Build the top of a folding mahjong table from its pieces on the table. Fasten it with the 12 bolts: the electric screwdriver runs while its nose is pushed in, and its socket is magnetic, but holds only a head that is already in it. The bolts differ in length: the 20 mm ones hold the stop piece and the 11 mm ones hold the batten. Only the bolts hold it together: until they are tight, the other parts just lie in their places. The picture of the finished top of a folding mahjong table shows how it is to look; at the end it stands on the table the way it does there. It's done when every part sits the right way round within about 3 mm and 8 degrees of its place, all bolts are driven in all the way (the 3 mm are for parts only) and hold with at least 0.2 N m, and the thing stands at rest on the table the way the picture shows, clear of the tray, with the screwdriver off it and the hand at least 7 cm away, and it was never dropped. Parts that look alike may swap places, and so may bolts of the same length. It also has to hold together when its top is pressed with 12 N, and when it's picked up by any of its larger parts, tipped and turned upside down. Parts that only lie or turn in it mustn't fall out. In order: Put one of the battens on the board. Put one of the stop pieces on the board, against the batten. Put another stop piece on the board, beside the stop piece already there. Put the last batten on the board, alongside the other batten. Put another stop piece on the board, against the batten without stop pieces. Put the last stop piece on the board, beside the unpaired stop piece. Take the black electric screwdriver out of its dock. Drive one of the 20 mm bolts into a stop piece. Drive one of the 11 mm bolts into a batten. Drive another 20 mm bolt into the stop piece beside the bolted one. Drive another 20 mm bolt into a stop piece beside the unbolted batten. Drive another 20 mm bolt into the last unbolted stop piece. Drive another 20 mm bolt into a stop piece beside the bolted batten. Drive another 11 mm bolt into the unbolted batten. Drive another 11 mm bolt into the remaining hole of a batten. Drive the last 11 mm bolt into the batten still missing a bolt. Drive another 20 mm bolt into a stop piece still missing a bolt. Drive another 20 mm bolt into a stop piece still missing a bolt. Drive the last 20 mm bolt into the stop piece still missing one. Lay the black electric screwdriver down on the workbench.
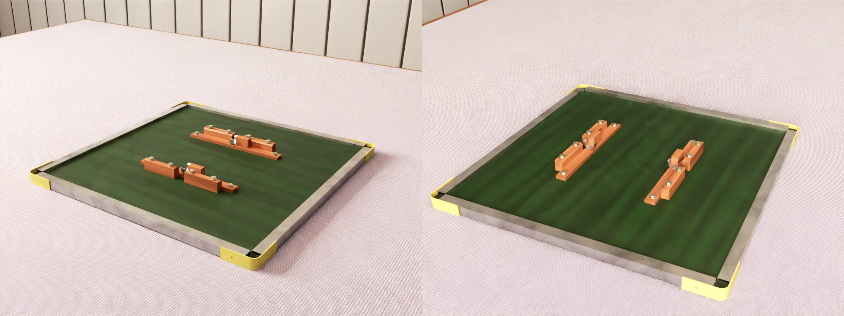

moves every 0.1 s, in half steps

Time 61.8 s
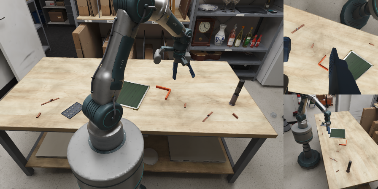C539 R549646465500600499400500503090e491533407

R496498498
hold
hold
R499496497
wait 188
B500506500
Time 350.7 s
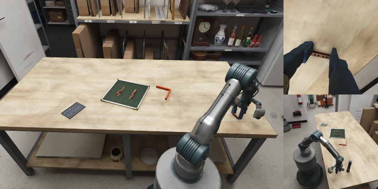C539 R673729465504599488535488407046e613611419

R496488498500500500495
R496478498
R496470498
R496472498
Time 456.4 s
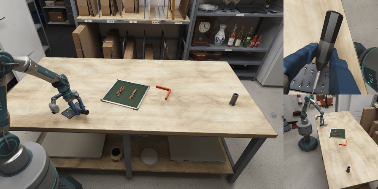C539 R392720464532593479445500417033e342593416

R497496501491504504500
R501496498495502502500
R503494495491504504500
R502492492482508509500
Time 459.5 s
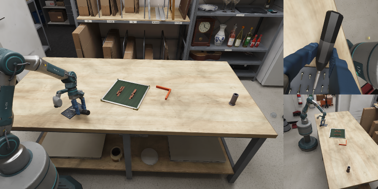C539 R393719462518590461440479423033e348598424

R490496506
hold
hold
hold
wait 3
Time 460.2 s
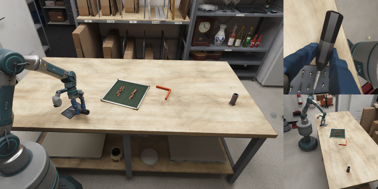C539 R392719463518590461439479423033e348598425

R496498500
R493498501
R493498501
R492496503496502500500
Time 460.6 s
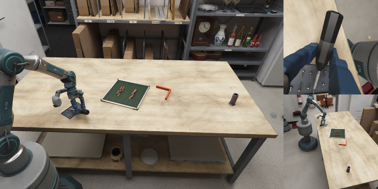C539 R391719463518590461439479424033e348598425

R493496501491504504500
R496496500488504505500
R501496498494500504500
R503496499495498502500
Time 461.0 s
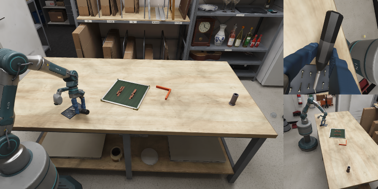C539 R391719464514589456439472426033e349600428

R502492496488502505500
R503488495479508510500
R503490495478510511500
R503492495484508510500
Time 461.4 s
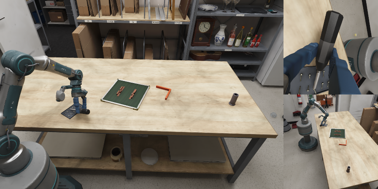C539 R392718463505583444438458434033e353604433

R500496496491504504500
R497500496
hold
hold
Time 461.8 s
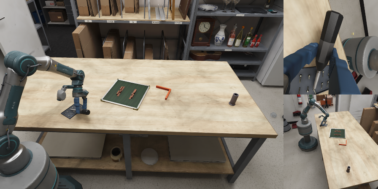C539 R392718463502582442438456435033e355606434

hold
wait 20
R493496501
R489496503
hold
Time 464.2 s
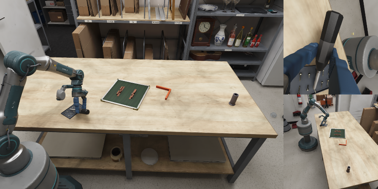C539 R391718464503582442438456435033e354606435

hold
hold
hold
hold
R507498513499484497500
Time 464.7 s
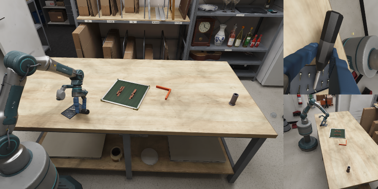C539 R391718464503582442438456435033e354606435

R526500542499450497500
R530498556496438498500
R515496532489464499500
R501494507487492498500
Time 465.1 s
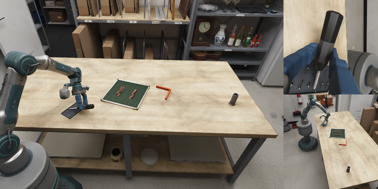C539 R395718472519581444461454420033e352608439

R499496497492502498500
hold
hold
hold
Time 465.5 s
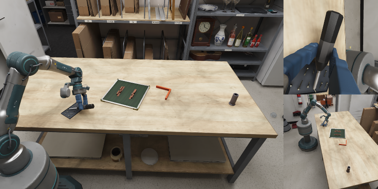C539 R395718472518578440462450422033e352610441

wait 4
R499494497
R499490497
R496490498
R496490498
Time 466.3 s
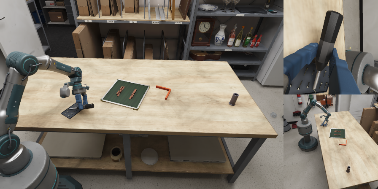C539 R395717472519578440461450423033e352609440

R501490498
R506490496
R514486494
R520480492
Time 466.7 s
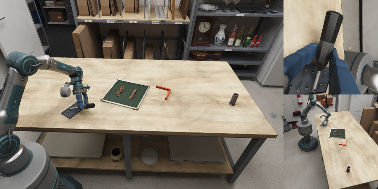C539 R398715471519578440461450423033e353609440

R523478489
R522480489
R513486491
hold
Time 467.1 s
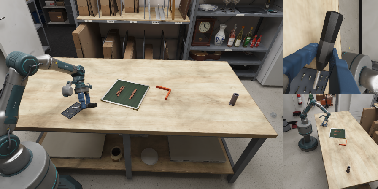C539 R402712469519578440461450423033e354608438

hold
hold
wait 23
R497494496503500499500
R496490494506500496500
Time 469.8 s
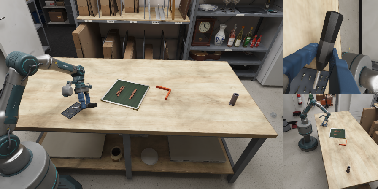C539 R401712469519578440461450422033e354608437

R496488491513502493500
R493490487521502490500
R491494482526500489500
R489496477530500486500
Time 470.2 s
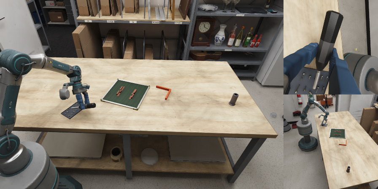C539 R401712467524584451458464417033e350601429

R489498474532502485500
R488500471534502486500
R489500469534502486500
R491500469534500486500
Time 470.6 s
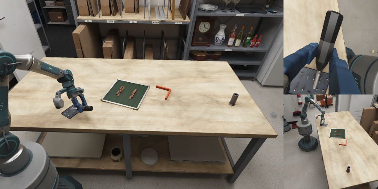C539 R399713461533590472454489412033e343592415

R492502471532500485500
R490504475532500485500
R490504479530502486500
R492504485526500489500
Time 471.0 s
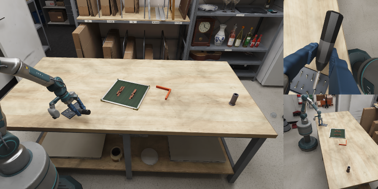C539 R397714456543590494455515412033e338587402

R492506489518500491500
R492508494513500493500
R490510497508500497500
R488512501
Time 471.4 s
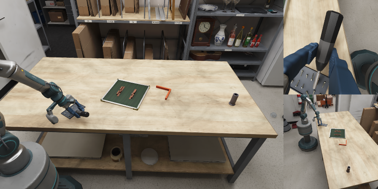C539 R396717455547588503456527414033e336587400

R491508500
hold
hold
hold
hold
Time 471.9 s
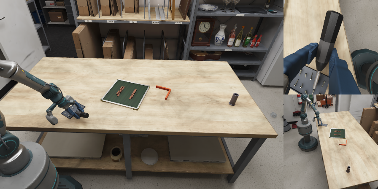C539 R395719455546589504456527414033e336587401

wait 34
R497496501
R492500503
R488502505
R488502505501500498500
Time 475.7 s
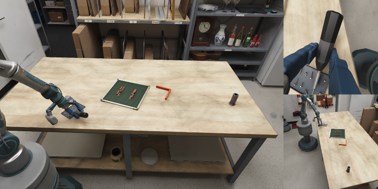C539 R394719456546588503456527414033e336587402

R488502505
R488502505
R487502507
R488502505
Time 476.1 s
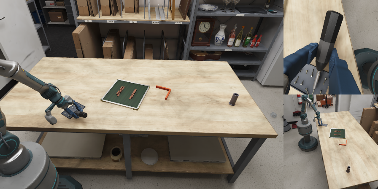C539 R391721458547588504456527415033e336588403

R491502504
hold
hold
R499498497
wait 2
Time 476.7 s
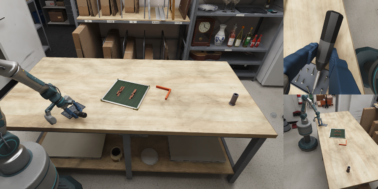C539 R391721458546589505455528415033e336588404

R496498498
R493498501
R491498504
R491498504
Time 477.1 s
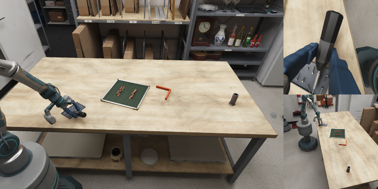C539 R389721459546589505455528415033e336588404

R493498501494502499500
R493498501487504503500
R497498501487502504500
R504496502493496501500
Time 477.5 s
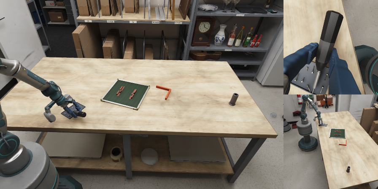C539 R389721459542591499453521414033e337588406

R507494499491498500500
R505492496484504505500
R504492493479508510500
R505492491479510510500
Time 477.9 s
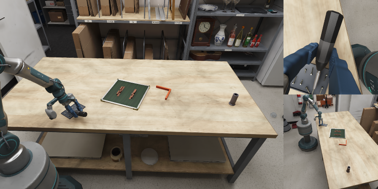C539 R390720458537592488450509414033e339589409

R501494494485506508500
R500498496
hold
R499498497
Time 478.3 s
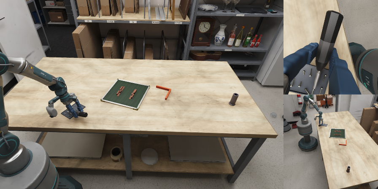C539 R390720458533593483448503415033e340590411

hold
hold
R499498497497502496500
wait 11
R500496500
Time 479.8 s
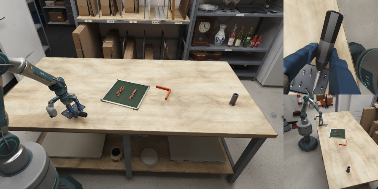C539 R390720458533593483448503415033e340590411

R496496503
R493494505
R492496503
hold
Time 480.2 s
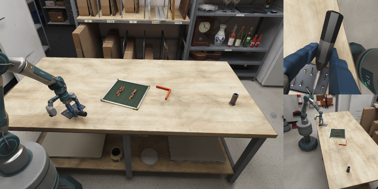C539 R390720459534592482447503415033e340591412

hold
hold
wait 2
R498498499
R496498500498500499500
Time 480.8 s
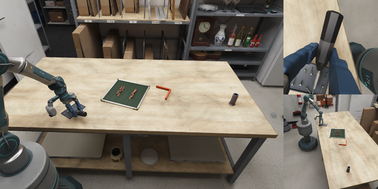C539 R389720459533593482447503415033e340591412

R496498500492502503500
R496496500488504505500
R498496499492504503500
R500494496493504501500
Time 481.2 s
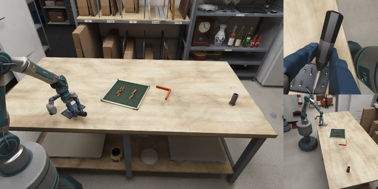C539 R389720459529593477445497416033e341592414

R502492492487506504500
R504490493481508511500
R503490495480510512500
R500492496484508510500
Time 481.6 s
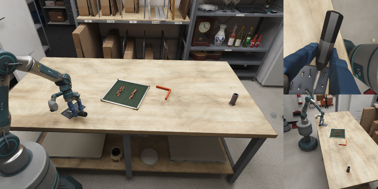C539 R390719458522591465442483421033e345594419

R499496497491504504500
R501498498
R499498497
hold
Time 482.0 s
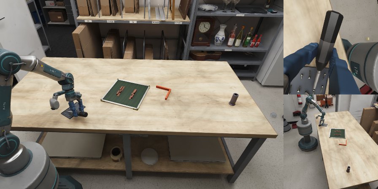C539 R390719457519590461441478422033e346596421

hold
hold
hold
hold
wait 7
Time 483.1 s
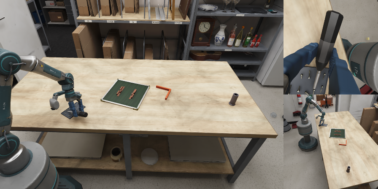C539 R390719457519590461441479422033e346596421

hold
R497496501
R492498503
R489498503
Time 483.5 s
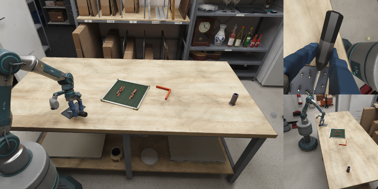C539 R389719458518590461441479422033e346596421

hold
R497496501
hold
hold
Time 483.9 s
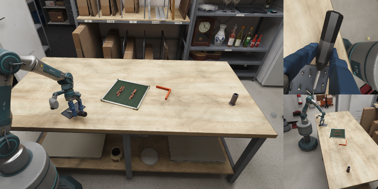C539 R389719458519590461441479422033e346596421

hold
R496498498
R494498499
R493498501496502500500
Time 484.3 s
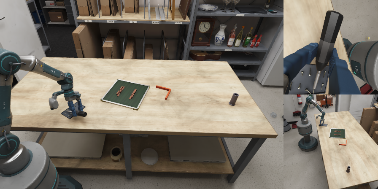C539 R388719459518590461441479422033e346596421

R494496499489504503500
R498496499489504503500
R503496499493502501500
R505494498491502500500
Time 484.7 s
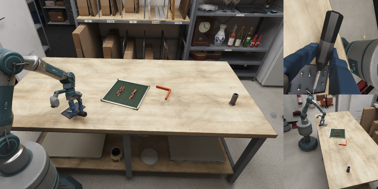C539 R388719459514589456440472425033e347597424

R505490496484506505500
R503490495479508510500
R503490495479510510500
R503494495485508508500
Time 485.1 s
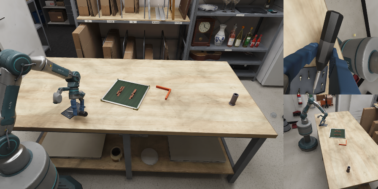C539 R389718458505582443438458434033e351602430

R501498494
R500500496
hold
hold
hold
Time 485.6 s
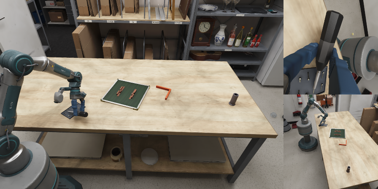C539 R390718458503582443439456434033e353603431

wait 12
R498496499
R498494499
R498492499
R498490499
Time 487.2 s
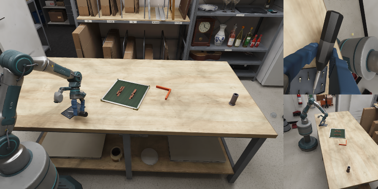C539 R390718458504581442438456435033e353603431

R499488497
R505488496
R509488491
R513484488
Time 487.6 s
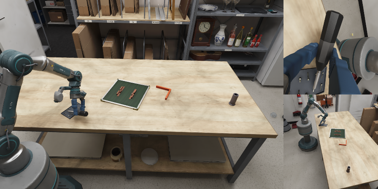C539 R391716457504581442438456435033e353602430

R514480482
R516478477
R513482480
hold
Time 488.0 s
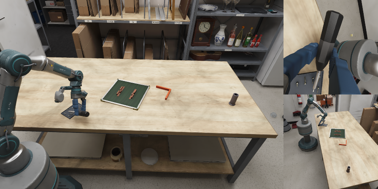C539 R394713453504581442438456435033e353601427

hold
hold
hold
R499496497500500500500
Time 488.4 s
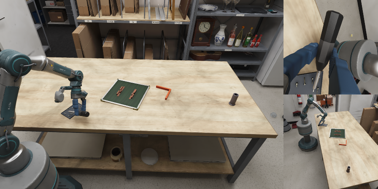C539 R394713453504581442438456435033e353601427

hold
hold
hold
hold
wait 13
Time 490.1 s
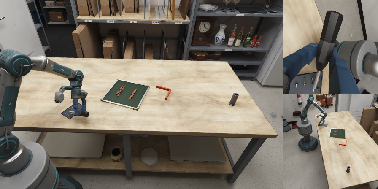C539 R394713453504581442438456435033e353601427

hold
hold
hold
hold
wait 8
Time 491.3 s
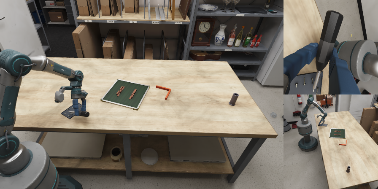C539 R394713453504581442438456435033e353601427

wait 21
R499490502
R504478505
R512468513500496496500
R524464528497488489500
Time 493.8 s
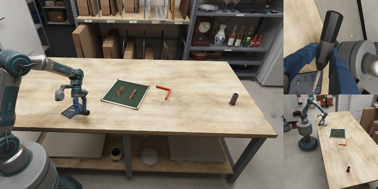C539 R395710454505581442439456434033e353600426

R535464545494482481500
R542464558492478476500
R548462565493476474500
R551460571493474474500
